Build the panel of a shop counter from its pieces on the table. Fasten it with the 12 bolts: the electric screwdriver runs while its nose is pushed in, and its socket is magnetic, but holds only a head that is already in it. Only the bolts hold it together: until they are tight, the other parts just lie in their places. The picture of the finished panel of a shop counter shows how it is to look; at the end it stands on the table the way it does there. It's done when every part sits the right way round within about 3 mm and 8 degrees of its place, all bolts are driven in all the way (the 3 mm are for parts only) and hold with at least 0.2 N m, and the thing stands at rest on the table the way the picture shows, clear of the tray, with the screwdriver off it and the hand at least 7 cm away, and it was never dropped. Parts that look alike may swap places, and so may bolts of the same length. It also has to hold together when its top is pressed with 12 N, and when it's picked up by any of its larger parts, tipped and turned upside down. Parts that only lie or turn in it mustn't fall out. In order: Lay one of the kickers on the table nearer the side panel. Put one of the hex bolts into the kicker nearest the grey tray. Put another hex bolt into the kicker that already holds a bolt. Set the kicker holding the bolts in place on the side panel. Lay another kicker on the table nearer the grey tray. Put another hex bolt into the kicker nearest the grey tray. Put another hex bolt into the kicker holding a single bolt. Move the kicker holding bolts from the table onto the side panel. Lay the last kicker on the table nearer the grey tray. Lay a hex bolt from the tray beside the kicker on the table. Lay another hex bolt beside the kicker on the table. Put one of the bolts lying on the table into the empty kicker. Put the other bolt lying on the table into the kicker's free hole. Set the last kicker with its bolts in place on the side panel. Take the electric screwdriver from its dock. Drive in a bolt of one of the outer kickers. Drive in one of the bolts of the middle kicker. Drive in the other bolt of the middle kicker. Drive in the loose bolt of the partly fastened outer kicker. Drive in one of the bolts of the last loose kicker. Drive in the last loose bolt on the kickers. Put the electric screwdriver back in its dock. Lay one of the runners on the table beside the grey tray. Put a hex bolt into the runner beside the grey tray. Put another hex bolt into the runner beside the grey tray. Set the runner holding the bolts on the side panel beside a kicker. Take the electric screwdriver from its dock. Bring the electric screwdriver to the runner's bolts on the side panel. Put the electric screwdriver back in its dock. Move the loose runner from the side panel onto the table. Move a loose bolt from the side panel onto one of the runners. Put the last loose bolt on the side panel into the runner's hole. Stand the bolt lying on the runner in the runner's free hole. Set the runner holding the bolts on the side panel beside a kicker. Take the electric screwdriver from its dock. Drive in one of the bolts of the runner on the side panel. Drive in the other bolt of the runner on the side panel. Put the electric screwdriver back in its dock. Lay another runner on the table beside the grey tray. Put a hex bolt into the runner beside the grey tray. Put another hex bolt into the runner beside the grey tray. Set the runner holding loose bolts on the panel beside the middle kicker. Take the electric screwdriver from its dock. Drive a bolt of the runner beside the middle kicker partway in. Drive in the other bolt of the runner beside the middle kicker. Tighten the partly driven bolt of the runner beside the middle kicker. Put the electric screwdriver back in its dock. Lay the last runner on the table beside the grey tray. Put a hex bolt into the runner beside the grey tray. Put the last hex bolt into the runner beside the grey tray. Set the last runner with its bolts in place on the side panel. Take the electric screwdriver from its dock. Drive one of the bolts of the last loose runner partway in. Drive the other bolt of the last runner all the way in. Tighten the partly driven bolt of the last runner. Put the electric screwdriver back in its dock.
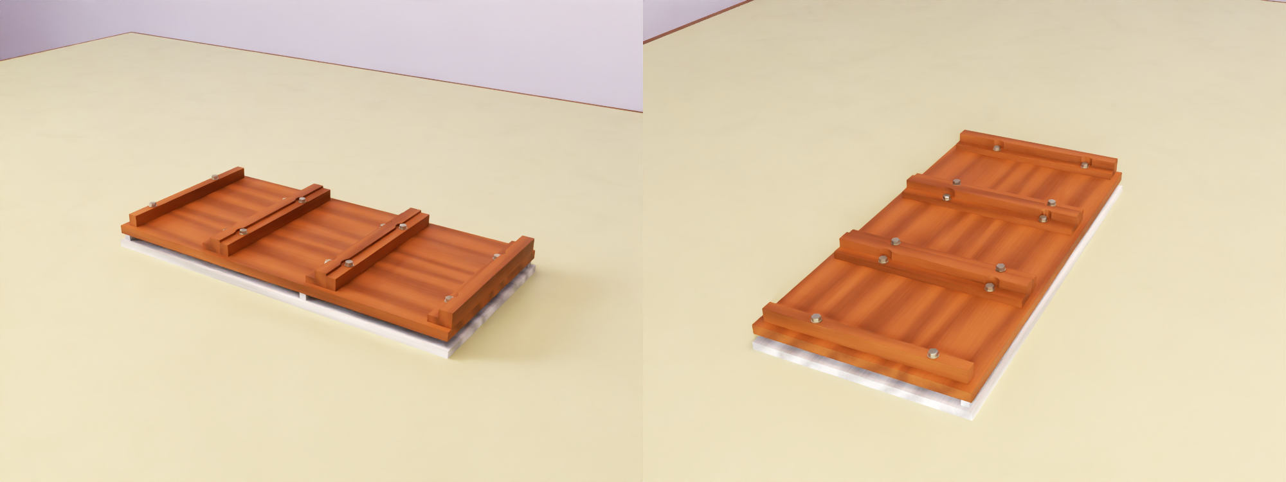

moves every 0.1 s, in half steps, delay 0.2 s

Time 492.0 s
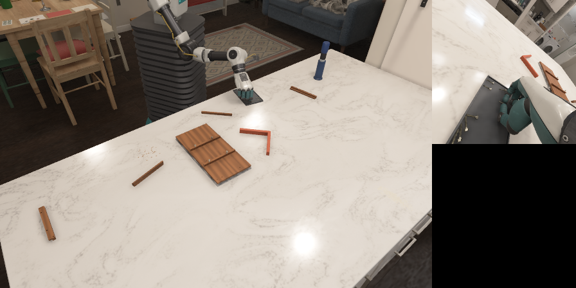C542 R534709563501600496534496406000t518539606i519554608m506544574r490540566l479539559e459675634

R499498503498500501500t500499500i500499500
Rt500501498i500498498m500500498r500500497l500501498
Rm500500497l500500497
Rt500503499i500497499m500500497r500500497
Rm500500497r500500497l500500498
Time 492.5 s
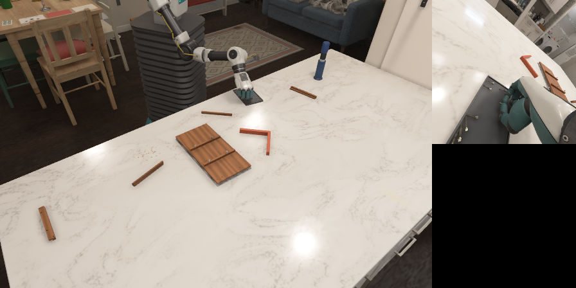C542 R534709563501600495534495406000t518539605i519552607m506544572r490540564l479539557e459675634

Rm500500497r500500497l500501498
Rm500500497
Rm500500497r500501498l500501498
hold
hold
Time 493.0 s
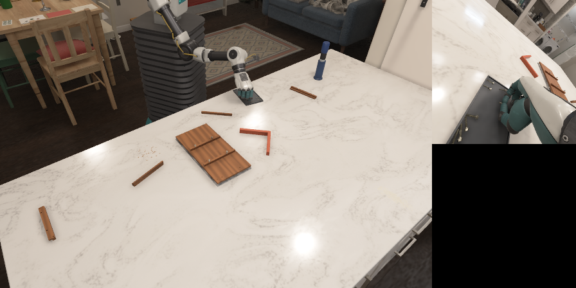C542 R534709563501600495534495406000t517539606i519552608m506544567r490541560l479540554e459675634

Rr499501499
hold
Rt500502499i500498499
R499494503t500501499i500499499m500500501r500500501l500500501
R499490503t500501500
R498482501500498500500i500499500m500500502r500500502l501499502
R496474497498496501500m500500502
R492472493497490504500m500500503r500499502l501500502
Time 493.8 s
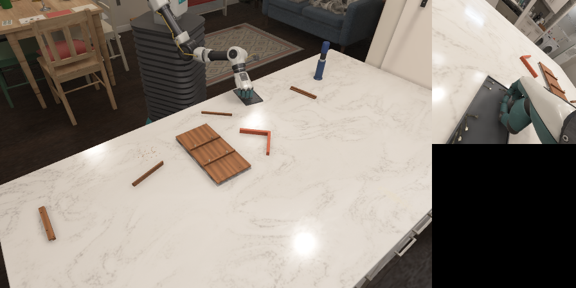C542 R534708563501600495534495406000t517539606i519552608m506544568r490541560l478540555e459675634

R486474484494484507500
R482478475493476510500i500499499m500500502r500499502l500500501
R476482467490470511500t501500500r500500501
R472488464489466514500m500500501r500500501l500499501
R467490462489466514500
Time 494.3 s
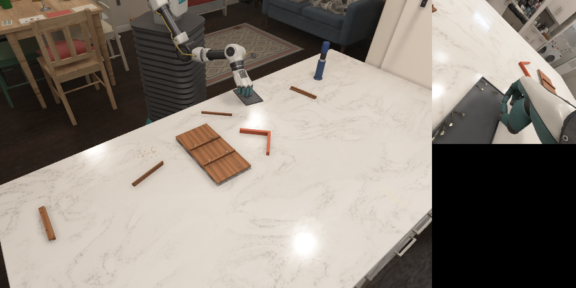C542 R530703557496599490549494413000t518539606i519552608m507544571r490540563l479540557e456675629

R468488464489466514500m500500501l500500501
R468488464489464514500t499500500
R470488463489464514500
R469490462489464514500
R470488463489464514500
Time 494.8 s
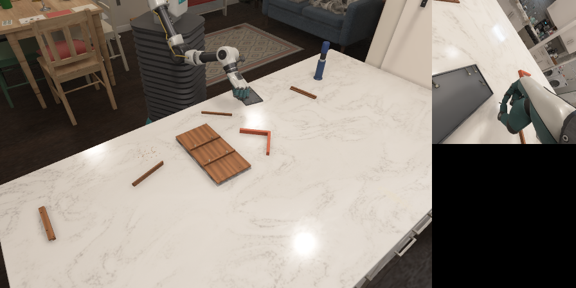C542 R522701547488597478573494432000t518539606i519552608m507543572r490540564l479539558e448674621

R469486466489464514500
R471488467491464513500
R471490465489466514500
R472490463489466514500
R472490463491466513500
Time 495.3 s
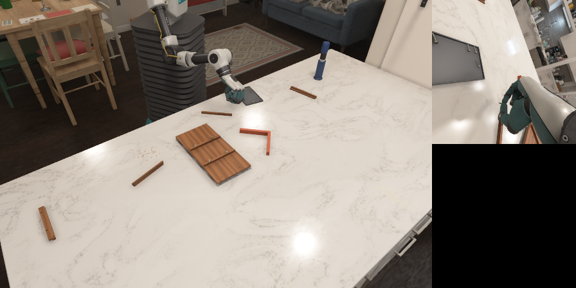C542 R515699537485593465591499458000t517539606i519552608m507543572r490540564l479539558e440672612

R473490466490468511500
R476492472492474511500
R483494482494482507500
R490492489497488504500
hold
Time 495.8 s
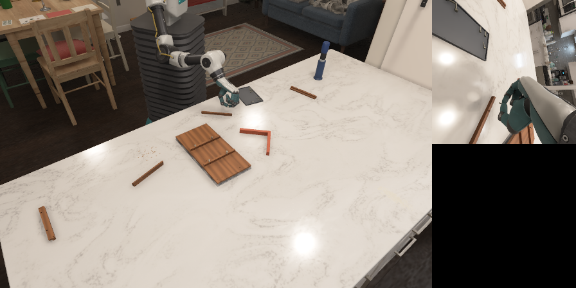C542 R509698529486588455598506481000t517539606i519552608m507543572r490540564l479539558e435668605

hold
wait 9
R499496503498500501500
hold
hold
hold
